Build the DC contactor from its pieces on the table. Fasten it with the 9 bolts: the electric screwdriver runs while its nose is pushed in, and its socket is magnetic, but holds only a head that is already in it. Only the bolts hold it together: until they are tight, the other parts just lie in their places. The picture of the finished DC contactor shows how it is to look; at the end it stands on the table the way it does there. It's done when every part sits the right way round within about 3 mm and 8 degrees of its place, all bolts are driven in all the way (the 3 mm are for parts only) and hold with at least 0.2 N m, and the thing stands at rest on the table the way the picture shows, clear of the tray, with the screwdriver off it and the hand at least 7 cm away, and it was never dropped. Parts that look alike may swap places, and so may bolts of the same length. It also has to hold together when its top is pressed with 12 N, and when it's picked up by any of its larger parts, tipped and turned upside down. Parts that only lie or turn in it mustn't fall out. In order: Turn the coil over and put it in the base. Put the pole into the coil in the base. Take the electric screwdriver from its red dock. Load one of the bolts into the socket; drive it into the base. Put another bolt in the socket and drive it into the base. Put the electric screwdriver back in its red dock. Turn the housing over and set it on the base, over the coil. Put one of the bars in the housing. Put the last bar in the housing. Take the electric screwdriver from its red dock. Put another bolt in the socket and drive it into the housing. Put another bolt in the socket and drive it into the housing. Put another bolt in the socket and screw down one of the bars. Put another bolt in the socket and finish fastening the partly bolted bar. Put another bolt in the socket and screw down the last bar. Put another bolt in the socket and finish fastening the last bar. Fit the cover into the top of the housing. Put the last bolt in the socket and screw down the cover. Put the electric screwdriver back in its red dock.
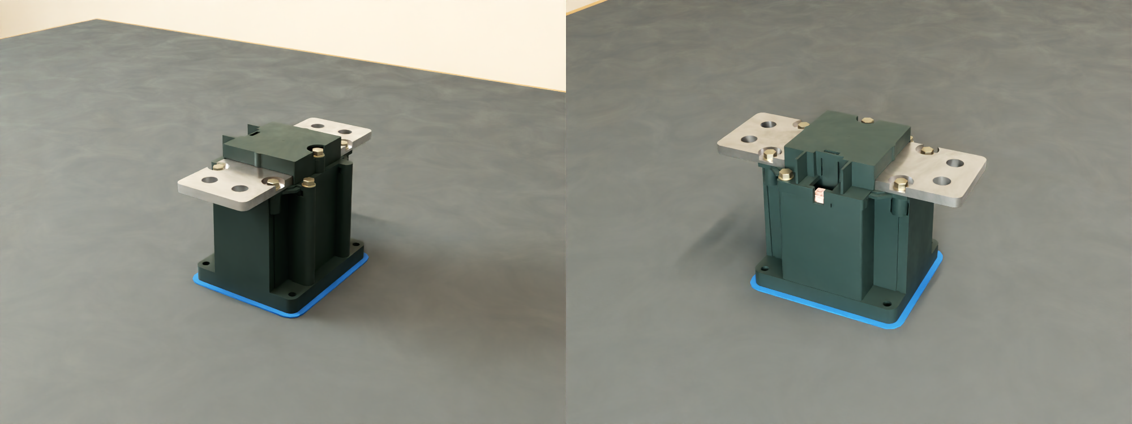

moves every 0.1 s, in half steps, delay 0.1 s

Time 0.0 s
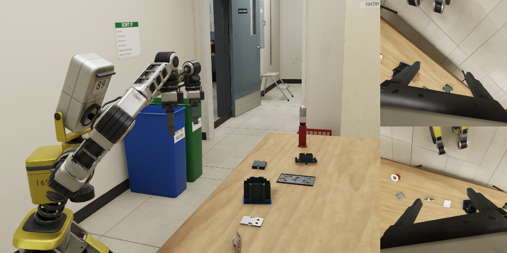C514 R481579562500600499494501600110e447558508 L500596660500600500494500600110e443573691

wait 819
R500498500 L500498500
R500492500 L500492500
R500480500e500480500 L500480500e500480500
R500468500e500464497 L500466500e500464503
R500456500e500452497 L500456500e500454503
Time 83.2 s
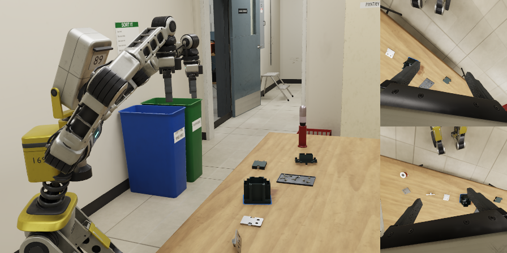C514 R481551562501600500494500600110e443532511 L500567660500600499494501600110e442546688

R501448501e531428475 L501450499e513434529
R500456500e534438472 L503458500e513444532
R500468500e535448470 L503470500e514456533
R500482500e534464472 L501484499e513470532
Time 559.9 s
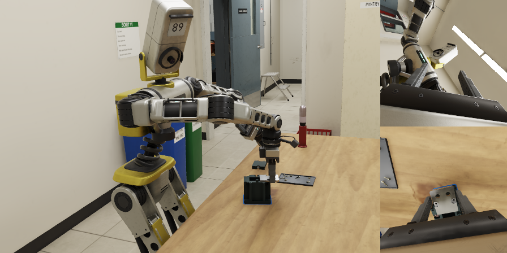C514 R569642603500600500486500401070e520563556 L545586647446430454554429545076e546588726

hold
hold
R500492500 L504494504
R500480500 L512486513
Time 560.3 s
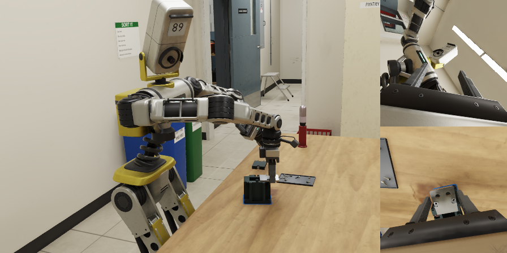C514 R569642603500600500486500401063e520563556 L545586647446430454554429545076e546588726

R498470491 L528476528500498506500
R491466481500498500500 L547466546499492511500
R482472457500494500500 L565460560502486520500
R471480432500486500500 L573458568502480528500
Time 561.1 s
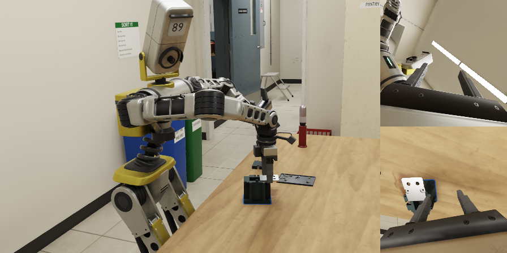C514 R560634581500600501507501400063e511555537 L570573670481419444562446557062e537575738

R458506400500456500500 L580492584502472538500
R458508400500456500500 L577500587501472540500
R458508400500456500500 L575508588502472541500
R459508402500456500500 L572514591504472540500
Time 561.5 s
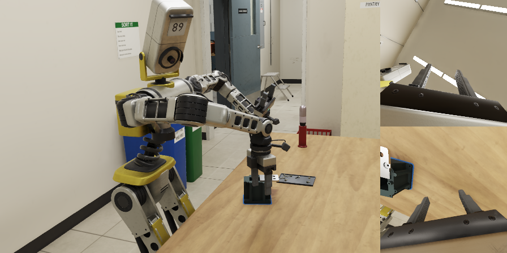C514 R551635559500600502538501408071e498555521 L586571689516420442562462568059e530567743

R459510402500458500500 L571522592504472540500
R458512403500458500500 L569532594502472541500
R456512402500456500500e434504466 L564540594502472541500
R458512403500456500500 L561548593504472540500
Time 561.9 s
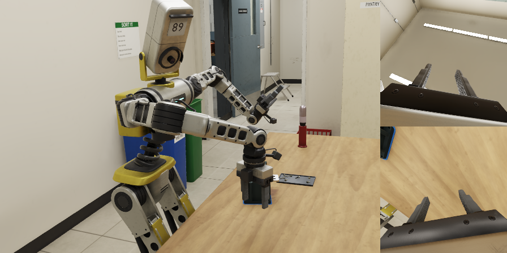C514 R542637538500600502566502424071e482557510 L601576709549431446556478580059e526561744

R459510402500456500500 L557556592504470540500
R458512400500456500500 L551564592504470540500
R458514400500456500500 L547572587502472541500
R459516402500456500500 L543580583502472541500
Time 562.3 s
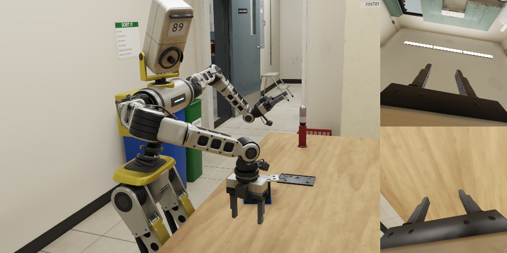C514 R533640517499600503586502449071e468559504 L612588728576450458543489590059e525560745

R459518405499456499500 L539586581504472540500
R458520403500456497500e462508494 L535592579505472541500
R459520402501456499500 L532596574505472541500
R461518403500456500500 L531600569504472540500
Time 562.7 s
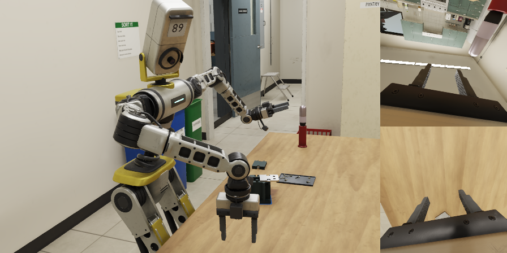C514 R524644496500600503598501479071e458562502 L620605746593476474526497596059e526562744

R459520405500456500500 L531598561503474536500
R459524405499458499500 L532596550502480528500
R462528408499464499500 L537578534501488518500
R463532415500470500500 L540554517501494510500e531552477
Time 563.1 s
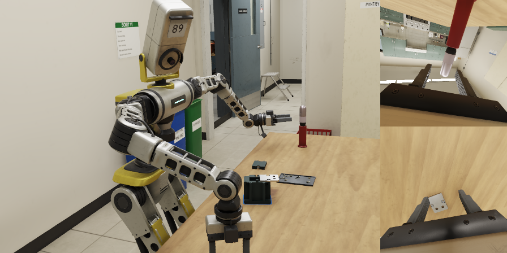C514 R516649475499600503599501510071e455566502 L627624758599497489511500599059e529570743

R471534432500480500500 L538528506501496504500
R481534452 L530510497
R490530474499496499500 L516506499
R496524490 L507502499
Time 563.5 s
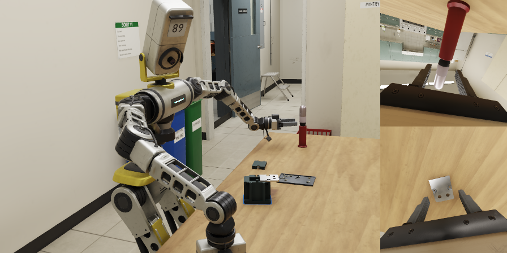C514 R510656463499600504598500522071e459571502 L634629759600500491509499600059e535578739

R499516499
hold
R501502501
hold
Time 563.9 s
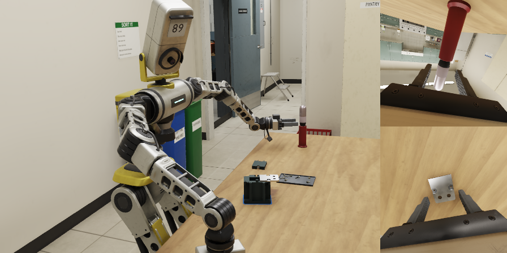C514 R510658462499600503597500523071e460573503 L634630759600500491509500600059e535579738

R500500500
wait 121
R500502500
R500510500 L510500499
R501518501 L520498498
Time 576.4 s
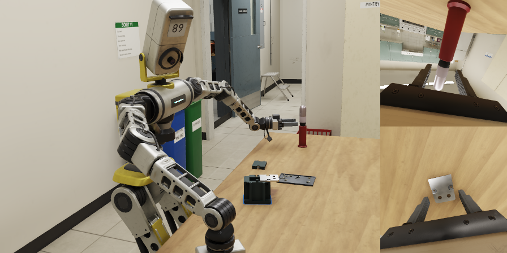C514 R510659462499600503597500523071e460573503 L634630759600500491509499600059e535579738

R501520501 L530500497
R501518501 L533498497
R500512500 L531500499
R500504500500500500471 L528500498
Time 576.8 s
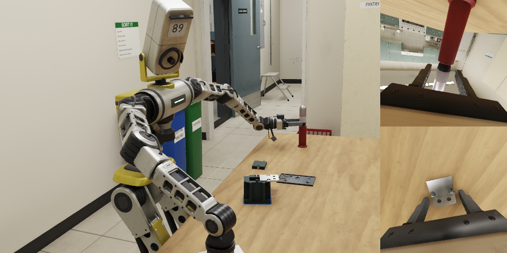C514 R510663462499600503597500523071e462575503 L641629759600500491509499600059e538583736

L523500498
L520500498
hold
L504500499
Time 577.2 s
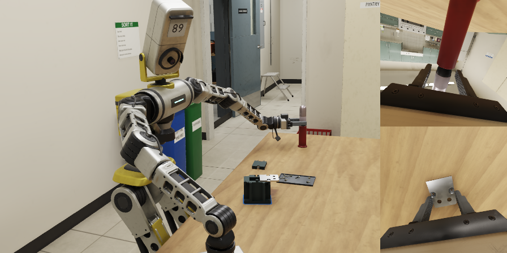C514 R510663462499600503597500523054e462576503 L645629759600500491509499600059e541587732

hold
hold
L500500500500500500464
hold
L499500501
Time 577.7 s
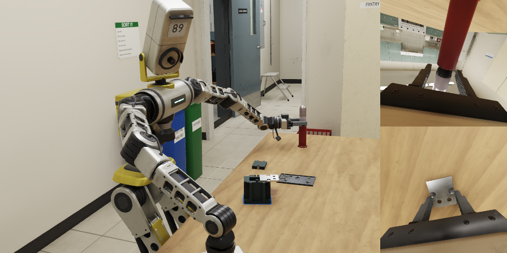C514 R510663462499600503597500523054e462576503 L645629758600500491509499600057e541588731

hold
hold
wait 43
R500492500
R500482500
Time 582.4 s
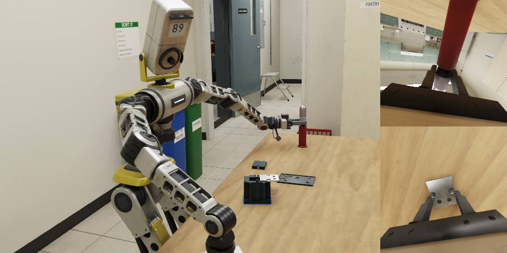C514 R510663462499600503597500523054e462576503 L645629759600500491509499600035e541588731

R501470510500502500500
R504462526
R510460550500508500500
R516462574501518501500e468464494
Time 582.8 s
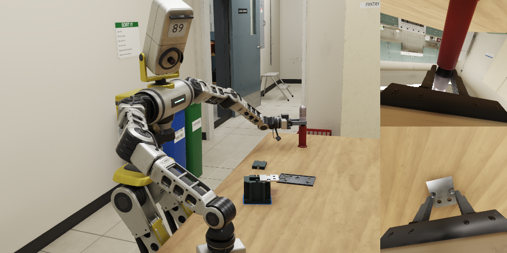C514 R511658465499600503598500522054e458572502 L645629759600500491509499600035e541588731

R520466590501528501500
R521468597501536501500
R521472597500542500500
R521474597499544501500
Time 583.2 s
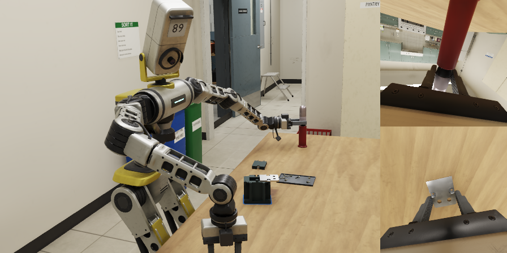C514 R514650482499600503600501503054e452566501 L645629759600500491509499600035e541588731

R520478599500544503500e506482500
R521478600501544501500
R522480602500546500500
R522480602500546500500
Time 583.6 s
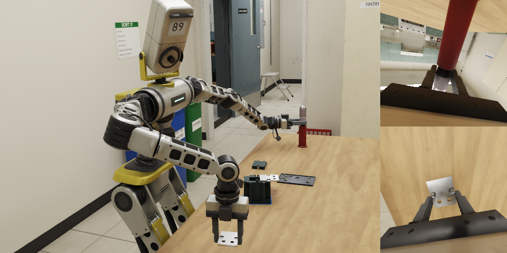C514 R519645504499600502596501471054e452562502 L645629759600500491509499600035e542588730

R524480603500544500500
R525480602501544501500e548484508
R524480600501544501500
R524480600500544500500
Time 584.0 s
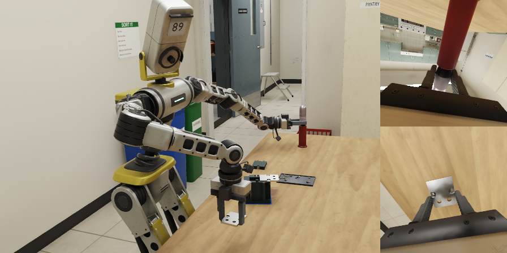C514 R524641525500600502581501442054e460560503 L645629759600500491509499600035e542588731

R522482602500544500500
R522486602500544500500
R522486602500544500500e576486530
R522486602500544500500
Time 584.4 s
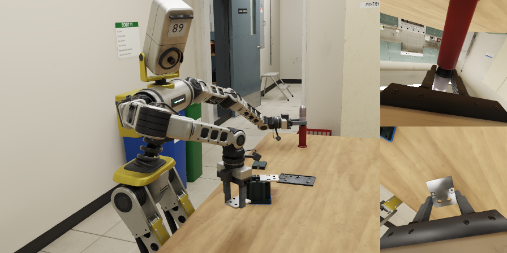C514 R529638547500600501559501419054e474558506 L645629759600500491509499600035e541588731

R522486602500544500500
R521488600500546500500
R521486600500546500500e574492554
R519488601500544500500
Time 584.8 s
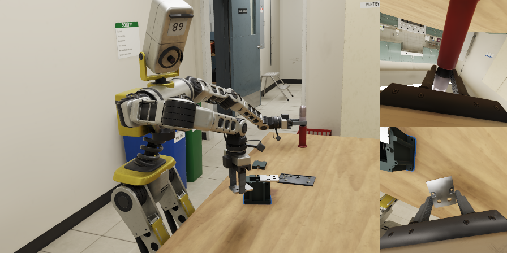C514 R533635569500600500529500404054e491556516 L645629759600500491509499600035e542588730

R522490602501542499500
R522494602501540499500
R520498596500534500500e559500576
R519502586500524500500
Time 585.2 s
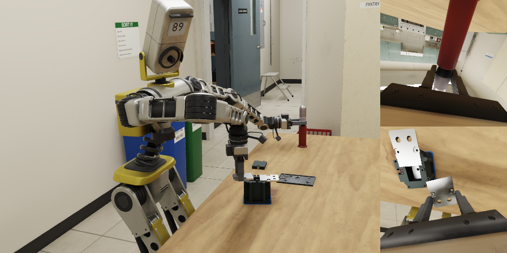C514 R538633591500600500498500400054e506556530 L645629759600500492508499600035e542588730

R517510566501514499500
R511520542
R505526520
R502526509
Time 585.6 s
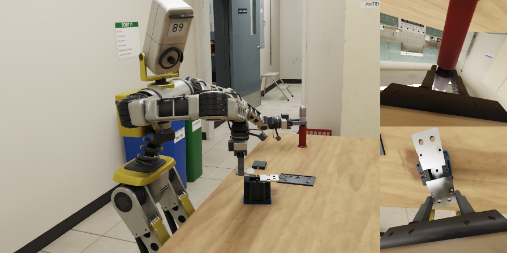C514 R541636605500600500486500401054e514558542 L645629759600500491509499600035e542588731

R501518501499500499500
hold
hold
hold
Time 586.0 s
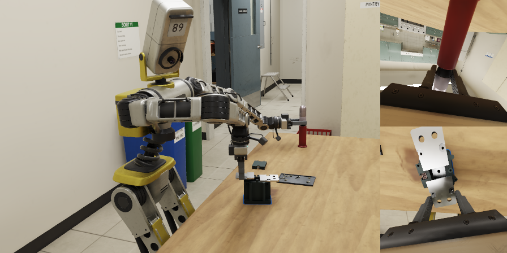C514 R541640606501600500486500401054e515560544 L645629759600500491509499600035e542588731

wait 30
R500500500
R499504501
R499508501
R499510501
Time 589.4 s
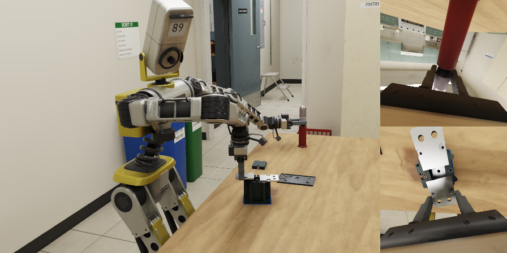C514 R541640606501600500486500401054e515560544 L645629759600500491509499600035e542588731

R500508500
R500504500
R500502500
hold
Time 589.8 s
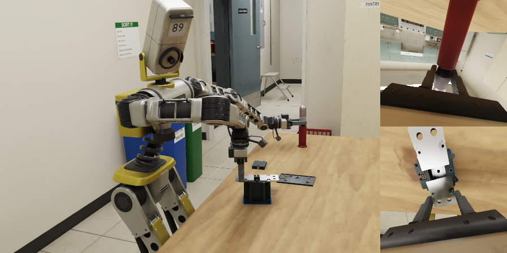C514 R541642606501600500486500401054e515561544 L645629759600500491509499600035e542588731

hold
hold
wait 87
R500500500500500500514
R500500500500500500509
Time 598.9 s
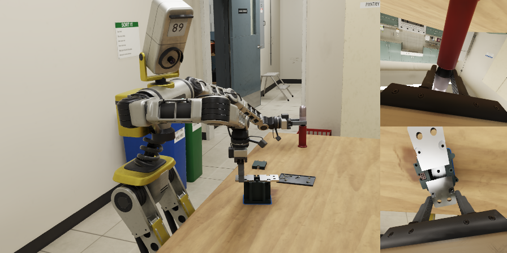C514 R541642606501600500486500401057e515561544 L645629759600500491509499600035e542588731

hold
hold
hold
R500492500 L500492500
R500478500 L499480499
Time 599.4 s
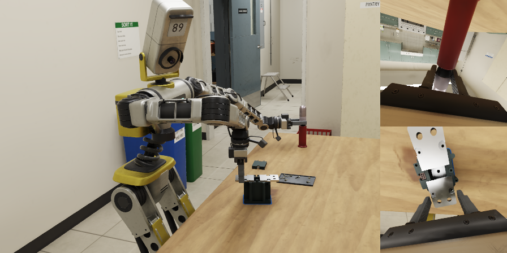C514 R541642606501600500486500401063e515561544 L645629759600500491509499600035e542588731

R496462493500496500500 L497458500
R490452477500490500500 L499438501
R479450457500476500500 L500428500
R472456439500456500500 L500426500
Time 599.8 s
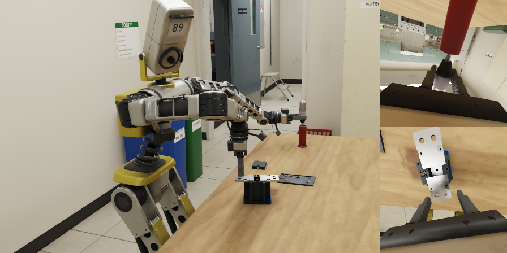C514 R540634603501600500492500400063e514557541 L645620759600500492508500600035e539580736

R468460429500444500500 L499428499
R467464425499438501500 L499428499
R464466425499438501500 L500434500
R464468425499438501500e432480440 L499440501
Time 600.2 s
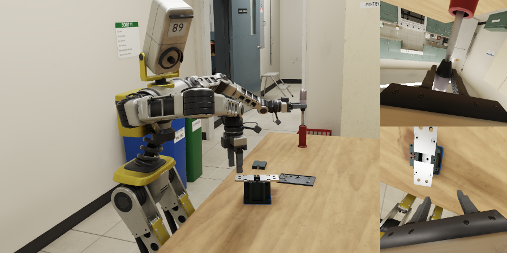C514 R533625588500600500533500406063e503552528 L645605758600500492508499600035e532570741

R464470425500438500500 L493456490500502500500
R465472423500438500500 L483478475
R467472422499438501500 L468494450499508499500
R465474423499436501500 L452502430497516500500
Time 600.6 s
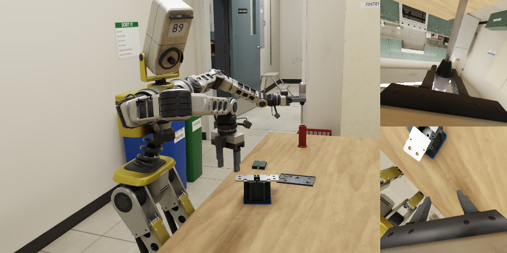C514 R526619572501600500571500430063e487549515 L643598755600501490510500600035e527565744

R465474423499436501500 L443506414496528501500
R464474422499438501500e414502468 L438506402493538501500
R464476422499438501500 L437510398491546502500
R462476423500438500500 L437510398491548505500
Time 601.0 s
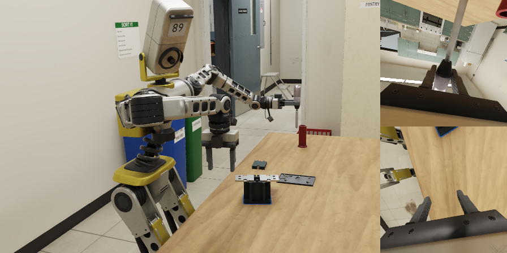C514 R518613555500600500595500469063e469550506 L631600736595501469531504595035e520559746

R465478426500444500500 L435510399491548505500
R466482431499456501500 L434510401491548505500
R474488445499472501500 L434512401493548507500
R483494464499486501500 L434512401494548508500
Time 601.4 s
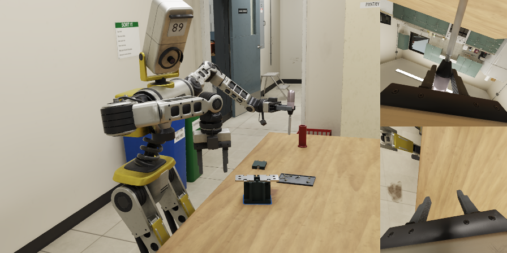C514 R511609540500600500600500505063e451554502 L617602715579501438561511578035e518555747

R492498480 L432510402494548508500
R498500491500500500500 L431510403494548508500
L429510405494548508500
L427510405495548510500
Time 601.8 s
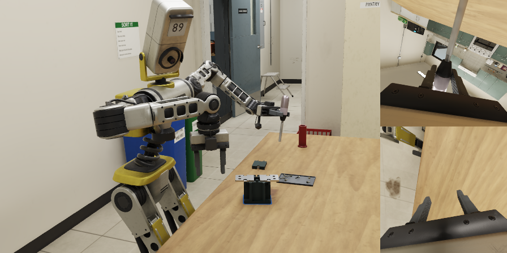C514 R509608536500600500600500509063e446555502 L603604694553502415583518553035e519555746

L427510405497548508500
L425510406497548508500
L426512407498548510500
L428512409499548511500
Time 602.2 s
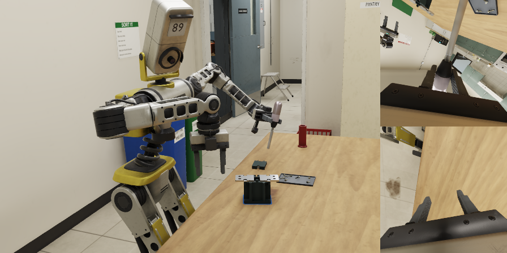C514 R509608536500600500600500509063e445555502 L587606674521503402595524521035e523557745

L429512410499546511500
L429510413499546511500
L429510413501546510500
L430510415502546509500
